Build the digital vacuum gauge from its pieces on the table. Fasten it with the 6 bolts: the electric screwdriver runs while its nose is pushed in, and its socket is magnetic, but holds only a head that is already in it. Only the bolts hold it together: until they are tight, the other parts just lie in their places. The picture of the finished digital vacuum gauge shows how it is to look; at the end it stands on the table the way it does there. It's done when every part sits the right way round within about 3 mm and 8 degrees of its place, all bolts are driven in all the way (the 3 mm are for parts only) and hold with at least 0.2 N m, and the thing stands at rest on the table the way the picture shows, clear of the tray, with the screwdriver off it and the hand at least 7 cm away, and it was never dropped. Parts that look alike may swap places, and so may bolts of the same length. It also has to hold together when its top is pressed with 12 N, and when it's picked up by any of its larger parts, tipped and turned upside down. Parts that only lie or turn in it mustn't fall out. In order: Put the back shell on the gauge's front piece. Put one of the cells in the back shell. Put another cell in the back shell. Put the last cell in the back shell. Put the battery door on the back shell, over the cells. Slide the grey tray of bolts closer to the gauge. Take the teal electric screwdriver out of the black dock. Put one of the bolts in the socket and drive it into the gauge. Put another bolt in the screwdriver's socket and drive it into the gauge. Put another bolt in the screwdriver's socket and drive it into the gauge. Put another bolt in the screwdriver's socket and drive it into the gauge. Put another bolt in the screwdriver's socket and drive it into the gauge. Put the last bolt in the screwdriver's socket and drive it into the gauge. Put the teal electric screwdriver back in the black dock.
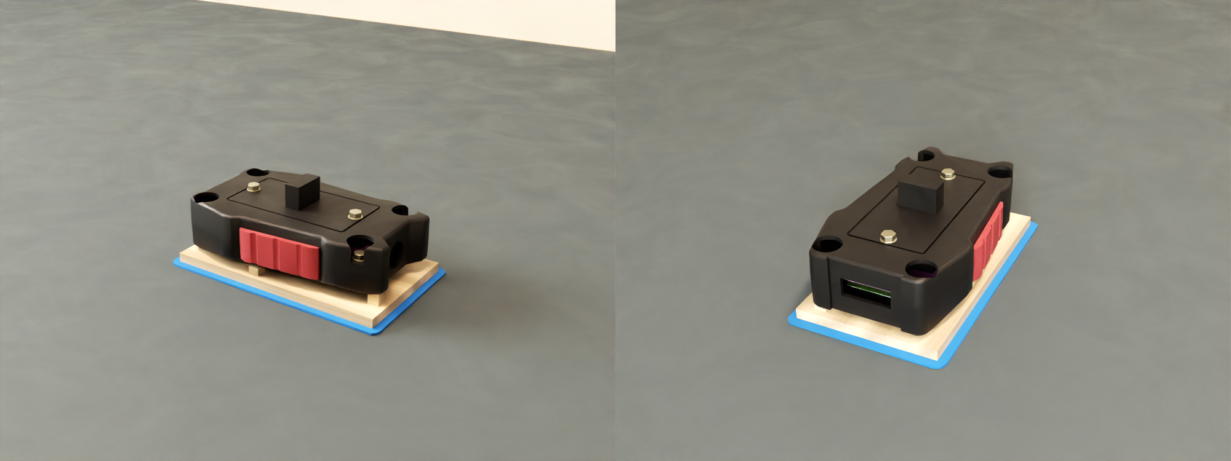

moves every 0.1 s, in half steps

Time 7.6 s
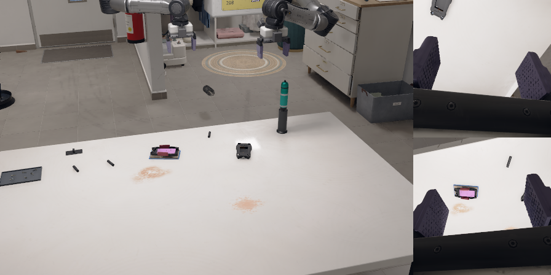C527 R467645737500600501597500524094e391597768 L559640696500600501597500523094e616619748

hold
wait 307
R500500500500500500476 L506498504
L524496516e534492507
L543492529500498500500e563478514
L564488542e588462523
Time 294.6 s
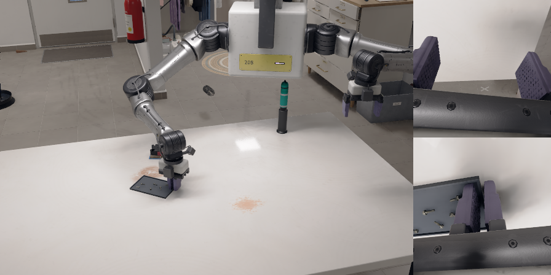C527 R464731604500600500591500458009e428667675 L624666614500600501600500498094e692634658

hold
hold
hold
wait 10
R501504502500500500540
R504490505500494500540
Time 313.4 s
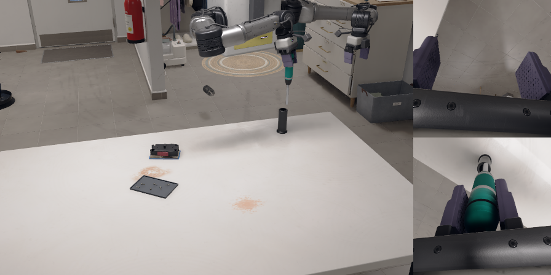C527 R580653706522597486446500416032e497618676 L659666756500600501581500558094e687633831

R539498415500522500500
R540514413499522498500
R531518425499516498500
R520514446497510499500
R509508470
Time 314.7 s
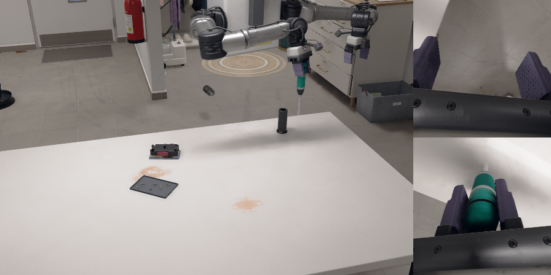C527 R587656687520596482434500425032e499621676 L659666755500600501581500558094e687633830

B504499486
B506498481
R497498497 B508499476
B510498471
B511497465
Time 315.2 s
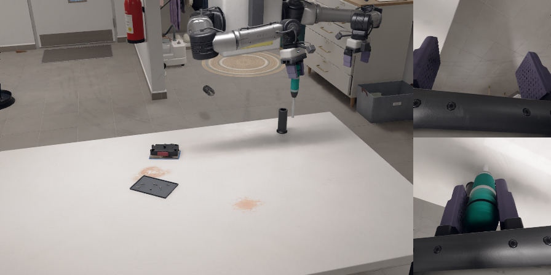C527 R579656680519596481428500430032e490621675 L656666743500600501586500552094e689633815

B514498461
B516498456
B519498452
B522499448
B525499444
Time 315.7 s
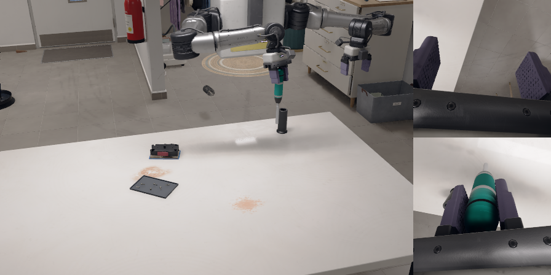C527 R560656666515596478418500443032e472621676 L646666715500600501593500536094e692633781

B528500440
B531501436
B534503432
B537506429
B540508426
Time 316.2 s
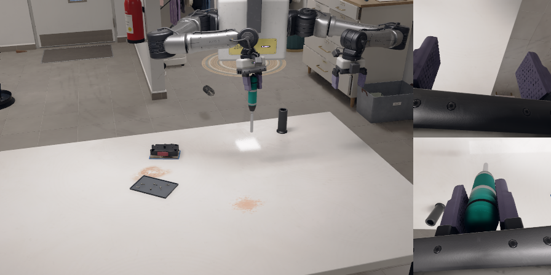C527 R533656648510596475406500465032e450621679 L628666674500600501599500513094e688633728

B543510423
B545514421
B547518419
B548522417
B548525415
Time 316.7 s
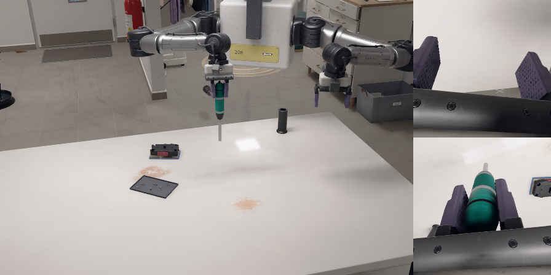C527 R502656631502596473400500494032e432621686 L601666629500600501599500483094e674633662

B548529414
B547533413
R502498499502500499500 B546537413
B544540412
B541543412
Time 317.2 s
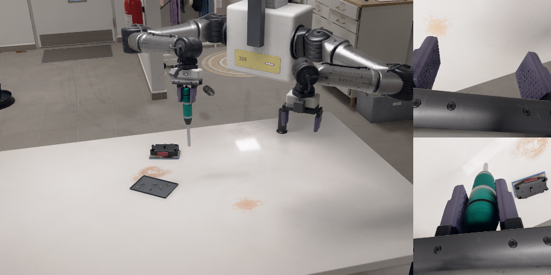C527 R474656623494597475404501526032e425621697 L566666589501600501588500452094e646633597

B538545412
B534547413
B530548414
B527549415
B523548417
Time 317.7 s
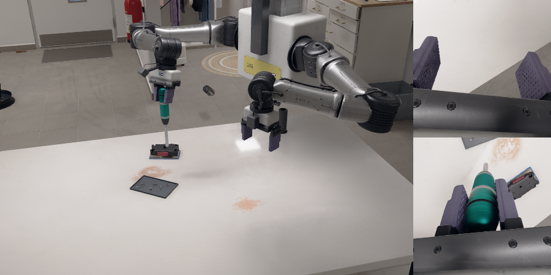C527 R454656624486596478417501556032e431621710 L531666562501600500568500427094e609633545

B519547418
B514546421
B511544423
B508541426
B505539428
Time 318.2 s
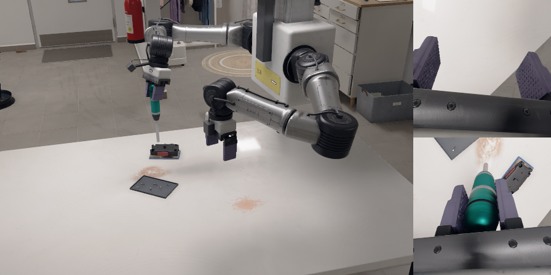C527 R446656634480596483437501577032e449621723 L501666553501600500544500410094e571633513

B503536431
B501533435
B499530439
B498527442
B497523446
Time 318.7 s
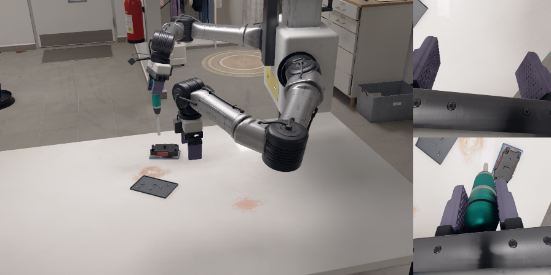C527 R446656648477596488457501590032e470621734 L481666556501600500521500402094e539633501

B497520451
B497517456
B496515460
B496513465
B497511469
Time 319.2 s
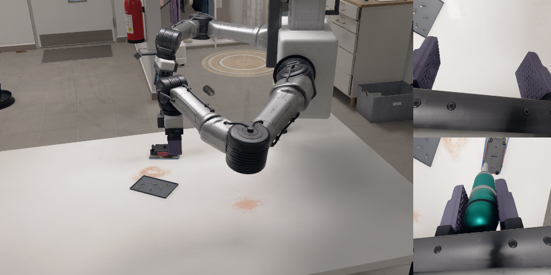C527 R450656660475597492472501596032e487621740 L469666563501600500505500400094e518633499

B497508474
B498506480
B499505485
B499503490
B499501495
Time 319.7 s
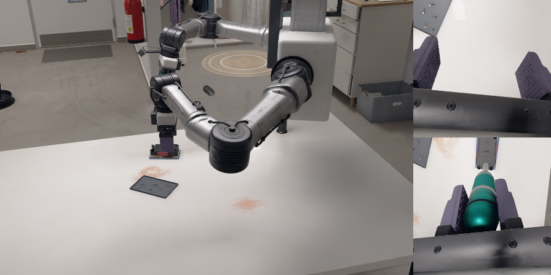C527 R452656666474596494479501598032e496621743 L464666568501600500498500400094e509633500

hold
hold
hold
hold
hold
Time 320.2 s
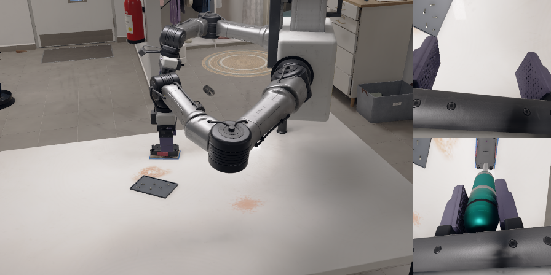C527 R452656666474597494479500598032e496621743 L465666568501600500498500400094e509633501

hold
hold
hold
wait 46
L497504503500500500460
L489516514500504500460
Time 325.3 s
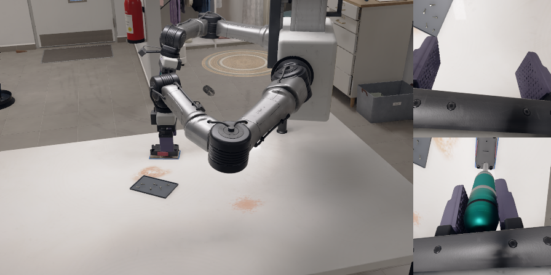C527 R452656666475597494479500598032e496621743 L464667568501600500498500400094e508633501

L479530527500514500460
L473544538501538502500
L471552543502562504460
L474552540502574506460
L477548536502576506460
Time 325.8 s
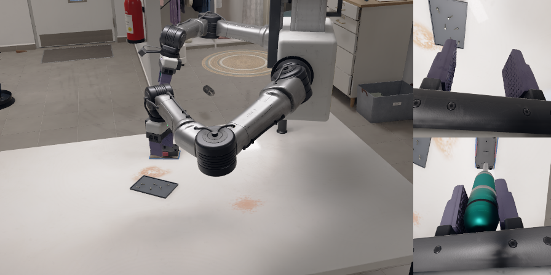C527 R452656666475597494479500598032e496621743 L457679578499600501452500412053e500639507

L479544533502574506460
L480544530502574506460
L480544528504574505500e484514518
L480542528505576502500
L479538527505576502500
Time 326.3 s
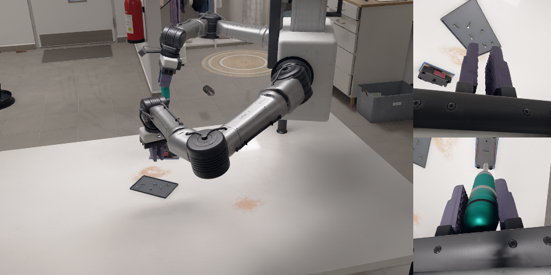C527 R452656666475597494479500598032e496621743 L451691587498600506407500464009e495645513

L482536528505574502500
L482538530505574502500
L483536531504576500500
L483536531504576500500
L485536531504574500500
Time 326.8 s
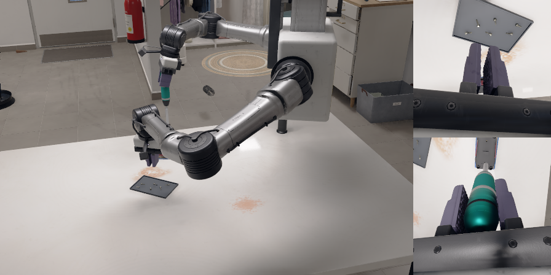C527 R452656666474597494479500598032e496621743 L447701595504599510405500532008e490650520

L487538530504574498500e476510535
L489538529504576498500
L484540529506576498500
L482544530505576496500
L481544532503574497500
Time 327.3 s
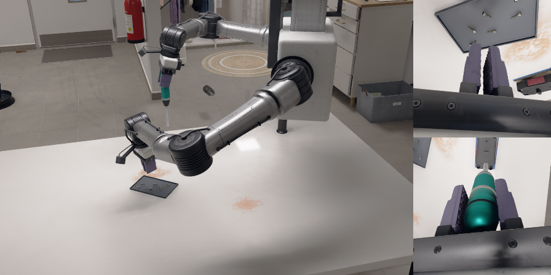C527 R452656666475597494479500598032e496621743 L443712603514599508448500586008e483654531

L482546534501574497500
L481552532501574497500
L480556528501568497500
L486552517501548497500
L492540508502528499500
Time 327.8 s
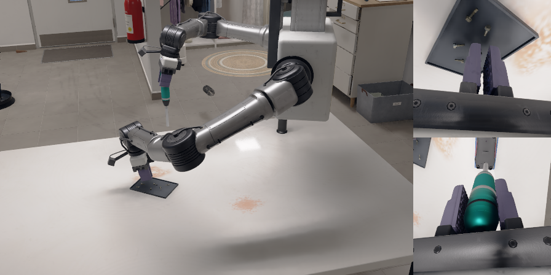C527 R452656666475597494479500598032e496621743 L439725610519598500502500600008e477660546

L496522500500512500500
hold
hold
L500498500
hold
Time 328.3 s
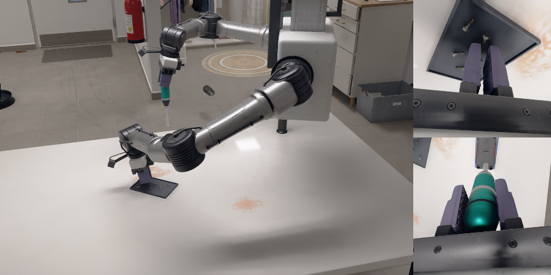C527 R452656666474597494479500598032e496621743 L439727610519598499505500600008e477661547

hold
hold
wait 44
L501504502
L504510500
L504514500
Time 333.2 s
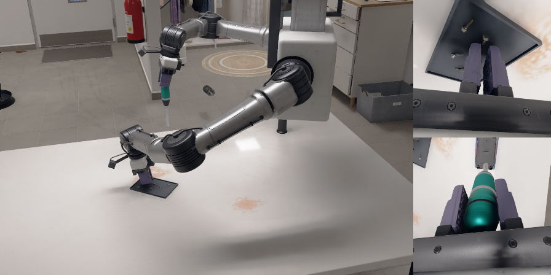C527 R452656666474597494479500598032e496621743 L439728610519598499505500600008e478661547

L503512501
L500510500
L499508498e498496501
hold
hold
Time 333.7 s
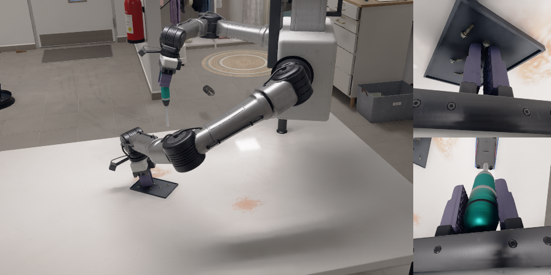C527 R452656666474597494479500598032e496621743 L439730610519598499505500600008e477661548

hold
hold
hold
hold
hold
hold
hold
L500504500
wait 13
L500504500500500500492
hold
hold
hold
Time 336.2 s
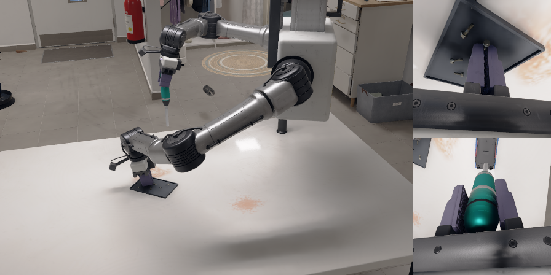C527 R452656666474597494479500598032e496621743 L439730610519598499505500600002e478661548

hold
hold
hold
hold
hold
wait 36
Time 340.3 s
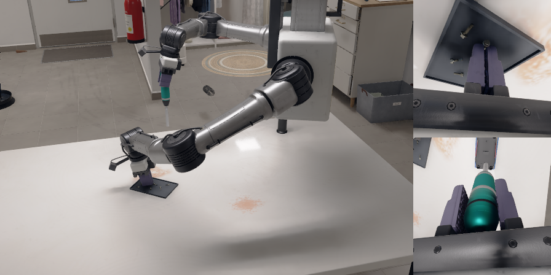C527 R452656666474597494479500598032e496621743 L439730610519598499505500600002e478661548

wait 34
L501498497
L501482497
L505466507502506510500
L512460523504516529500
R501498497500504500500 L523468538505524541500
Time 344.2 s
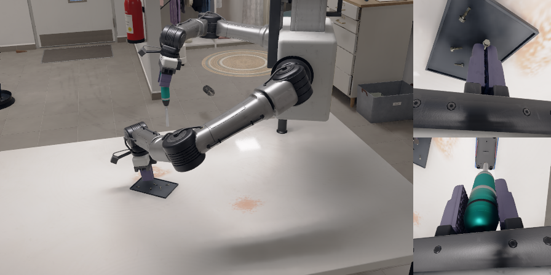C527 R452656666474596494479501598032e496621743 L441725612509600499510500599002e478659544

R505500491500514500500 L530482548508526549500
R509500485500526500500 L529490553512528552500
R514500481500536500500 L526494550515530550500
R513500479500542500500 L522494550517530549500
R511500480500544500500 L521492548521530548500
